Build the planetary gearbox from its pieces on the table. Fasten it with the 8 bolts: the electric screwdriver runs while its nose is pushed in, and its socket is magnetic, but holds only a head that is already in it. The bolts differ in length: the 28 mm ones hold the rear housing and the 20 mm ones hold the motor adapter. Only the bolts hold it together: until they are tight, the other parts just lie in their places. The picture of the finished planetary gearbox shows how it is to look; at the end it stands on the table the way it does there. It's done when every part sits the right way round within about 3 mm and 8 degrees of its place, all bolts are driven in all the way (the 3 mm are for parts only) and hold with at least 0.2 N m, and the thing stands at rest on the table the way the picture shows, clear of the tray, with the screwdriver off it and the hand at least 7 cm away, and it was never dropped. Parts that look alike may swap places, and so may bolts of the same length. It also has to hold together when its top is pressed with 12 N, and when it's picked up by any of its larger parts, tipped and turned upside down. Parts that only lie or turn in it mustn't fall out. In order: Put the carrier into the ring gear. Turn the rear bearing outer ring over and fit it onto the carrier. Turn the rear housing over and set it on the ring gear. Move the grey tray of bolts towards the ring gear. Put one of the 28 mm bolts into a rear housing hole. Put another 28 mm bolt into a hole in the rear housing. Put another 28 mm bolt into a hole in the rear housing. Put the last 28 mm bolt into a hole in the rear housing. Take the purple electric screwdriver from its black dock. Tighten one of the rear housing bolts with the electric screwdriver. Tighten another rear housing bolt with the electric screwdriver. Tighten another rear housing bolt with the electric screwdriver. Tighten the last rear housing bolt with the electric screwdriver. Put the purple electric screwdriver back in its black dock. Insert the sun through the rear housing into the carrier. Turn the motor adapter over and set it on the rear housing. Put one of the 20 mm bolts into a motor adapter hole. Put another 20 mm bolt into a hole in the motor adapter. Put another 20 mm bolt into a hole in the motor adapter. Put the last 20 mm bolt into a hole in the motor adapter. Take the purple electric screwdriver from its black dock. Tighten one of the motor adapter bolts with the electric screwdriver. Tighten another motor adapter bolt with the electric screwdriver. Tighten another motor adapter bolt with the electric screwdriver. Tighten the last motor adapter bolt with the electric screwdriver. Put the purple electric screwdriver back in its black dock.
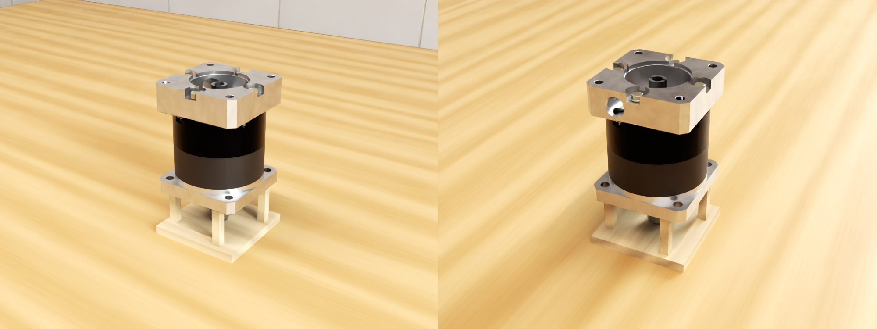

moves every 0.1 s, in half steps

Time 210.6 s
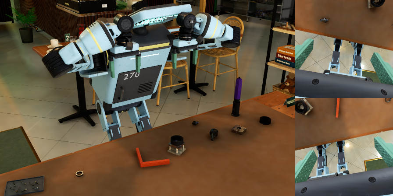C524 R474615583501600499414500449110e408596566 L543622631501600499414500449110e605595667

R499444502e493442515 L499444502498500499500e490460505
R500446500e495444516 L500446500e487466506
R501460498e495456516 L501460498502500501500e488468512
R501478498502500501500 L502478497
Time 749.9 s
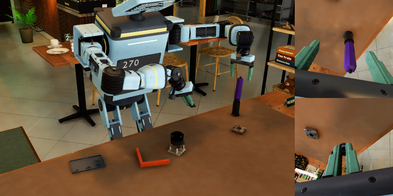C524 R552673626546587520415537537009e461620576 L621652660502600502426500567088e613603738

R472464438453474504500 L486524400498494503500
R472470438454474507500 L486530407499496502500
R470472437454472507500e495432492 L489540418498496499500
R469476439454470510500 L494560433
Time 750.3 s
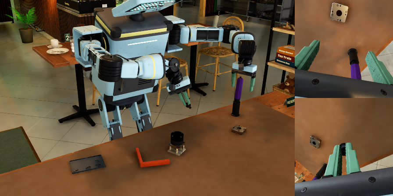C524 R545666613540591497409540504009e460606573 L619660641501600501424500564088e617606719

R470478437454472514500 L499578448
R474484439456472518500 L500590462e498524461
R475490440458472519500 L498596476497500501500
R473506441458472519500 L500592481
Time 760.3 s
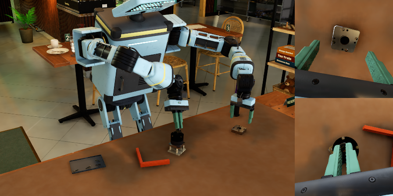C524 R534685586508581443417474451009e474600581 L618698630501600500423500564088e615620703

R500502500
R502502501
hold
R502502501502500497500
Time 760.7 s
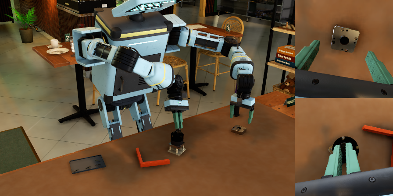C524 R534685586508581442417473451009e475600582 L618698630501600500423500564088e615620703

R501502498504500493500
R498502496505500491500
R495504497506500490500
R494504494507500488500
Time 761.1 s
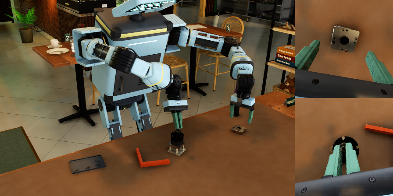C524 R534685586513582445416480450009e471600579 L618698630501600500423500564088e615620703

R494504494510500487500e471498482
R495502492509500485500
R497500493508500486500
R497500498506500490500
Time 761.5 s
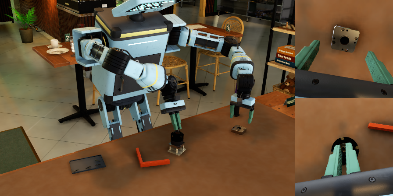C524 R533685584521584451414492449009e465600575 L618698630501600500423500564088e615619703

R498500499
hold
hold
hold
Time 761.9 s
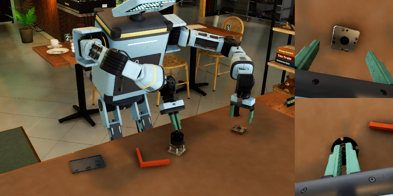C524 R532685584523585452414494449009e464600575 L618698630501600500423500564088e615619703

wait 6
R499502502
hold
R500502500
R500502500500498500500
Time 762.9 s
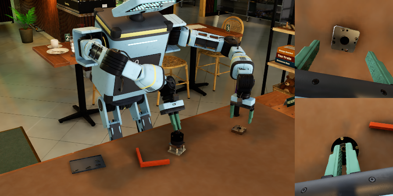C524 R532686584523584452414494449009e464601575 L618698630501600500423500564088e615619703

R500502500500494500500
R499502502500492500500
R497502501500492500500
R497502501500494500500
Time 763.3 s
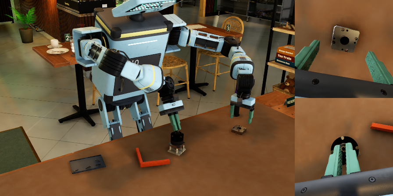C524 R532686585526584453417495445009e463601574 L618698630501600500423500564088e615619703

R497500501500494500500
R497500501499494502500
R498502499501492503500
R499502497502492501500
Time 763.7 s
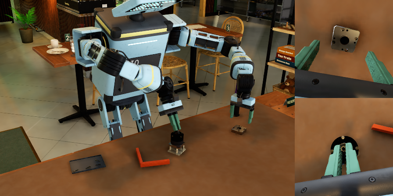C524 R532686585528585455420495440009e461600574 L618698630501600500423500564088e615619703

R499502497500494500500
R501502498499494502500e502494501
R502502501499494502500
R500504500500494500500
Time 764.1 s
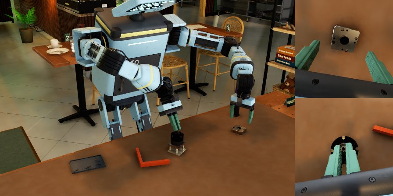C524 R532686585530584456423494436009e461599573 L618698630501600500423500564088e615619703

R499504502500492500500
R497504501500492500500
R497504501500494500500
R498504499
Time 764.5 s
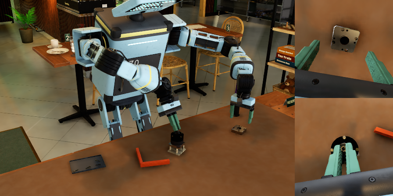C524 R532686585533584457426495433009e459599573 L618698630501600500423500564088e615619703

R500506500501498503500
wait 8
R498504499
R500502500
R500500500
hold
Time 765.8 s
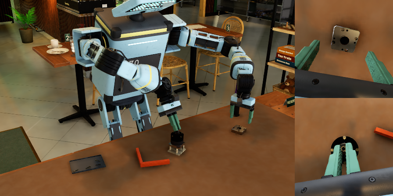C524 R532686585533584458427494432009e459599573 L618698630501600500423500564088e615620703

hold
R499500502500498500500
R499500502500494500500
R498500499500492500500
R499500497500492500500
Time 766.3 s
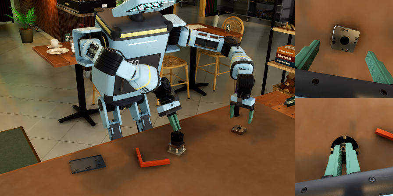C524 R532686585534584459429494429009e458599572 L618698630501600500423500564088e615619703

R499500497500494500500
R501500498500494500500
R501502498499494502500
R503502499499494502500e502492501
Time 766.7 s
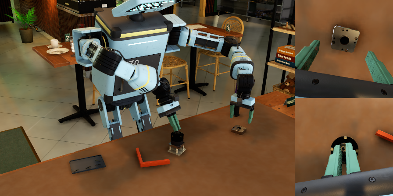C524 R532686585536585461433494426009e457598572 L618698630501600500423500564088e615619703

R502500501500492500500
R502500501500492500500
R499500502500494500500
R497500501500494500500
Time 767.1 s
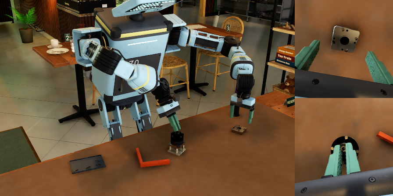C524 R532686585538585463437494422009e457597572 L618698630501600500423500564088e615619703

R497502501500492500500
R498502499500492500500
R499502497500494500500
R499502497500494500500
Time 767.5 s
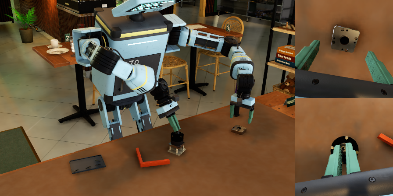C524 R532686585541584465442495419009e455597571 L618698630501600500423500564088e615619703

R500504500
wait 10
R500500500
R500498500
R497496501
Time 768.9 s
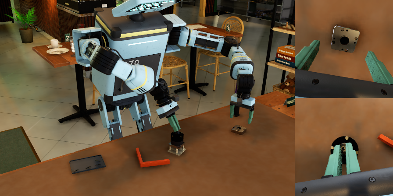C524 R532686585541584465442494418009e455597571 L618698630501600500423500564088e615619703

hold
R497500501500498500500
R500502500500494500500
R503502499499492502500
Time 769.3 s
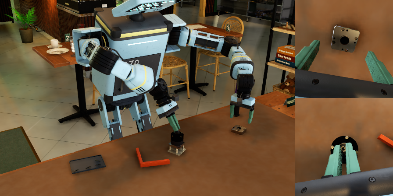C524 R532686585542584466444495417009e454597571 L618698630501600500423500564088e615619703

R503500499499492502500
R503500499500494500500
R502500501500494500500e500492500
R499500502500494500500
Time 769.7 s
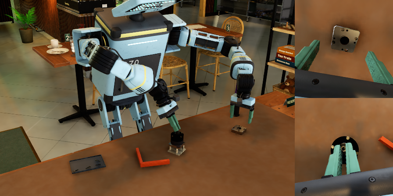C524 R532686585543585468449494414009e454596571 L618698630501600500423500564088e615620703

R499500502500492500500
R497502501500492500500
R497502501500494500500
R498500499500494500500
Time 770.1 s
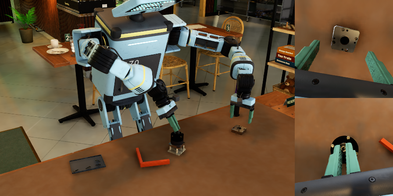C524 R532686585545584470453494412009e453595570 L618698630501600500423500564088e615620703

R501500498502492501500
R501502498500492500500
R503502499500494500500
R502500501500494500500
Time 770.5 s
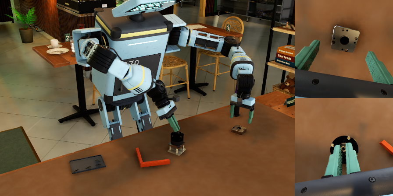C524 R532687585546585473458494409009e452595570 L618698630501600500423500564088e615620703

R502498501500494500500
hold
R500502500
hold
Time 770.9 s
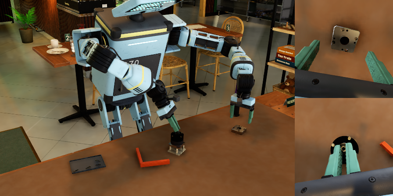C524 R532687585547585474460494408009e452595570 L618698630501600500423500564088e615620703

hold
hold
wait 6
R500504500
R500504500500504500500
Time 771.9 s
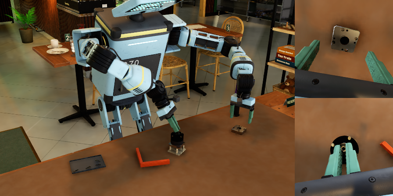C524 R532687585547585474460494409009e451595570 L618698630501600500423500564088e615620703

R500502500500514500500
R500500500500520500500e515506507
R500500500500524500500
R500502500500518500500
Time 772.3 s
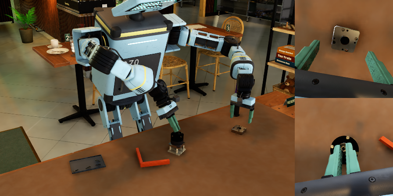C524 R532687585542585468447494416009e454596571 L618698630501600500423500564088e615619703

R500506500500502500500
R500506500
R500506500500502500500
R500508500500508500500
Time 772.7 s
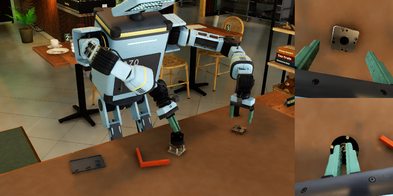C524 R532687585542584466446494416009e454597571 L618698630501600500423500564088e615619703

R501508498500510500500
R499508497502508501500
R501508498502498501500
R500508500501492503500
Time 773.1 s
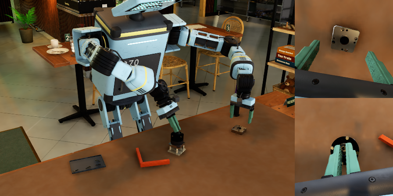C524 R533687585542584466444494418009e454598571 L618698630501600500423500564088e615619703

R499506502501488503500
hold
R500506500500500500500
R498506499500508500500e508500502
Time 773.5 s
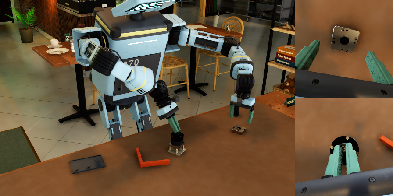C524 R533688585542584466446494416009e454598571 L618698630501600500423500564088e615619703

R498504499502510501500
R498504499502508501500
R500502500500498500500
R500504500500494500500
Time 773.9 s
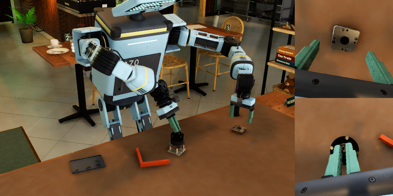C524 R533688585542584466444494418009e455598571 L618698630501600500423500564088e615619703

L500500500
hold
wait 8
R497502501
R497498501
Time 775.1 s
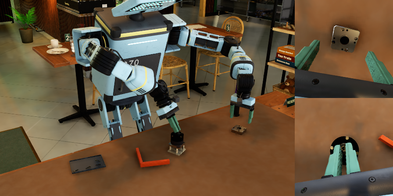C524 R533688585542584466444494417009e455598571 L618698630501600500423500564088e615619703

R497498501502508501500
R500498500500522500500
R500498500500532500500
R500498500500534500500e529508511
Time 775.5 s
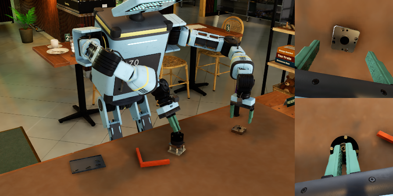C524 R532687585537584461433495426009e457599572 L618698630501600500423500564088e615619703

R500500500500534500500
R502500501500534500500
R502500501500534500500
R501502503500536500500
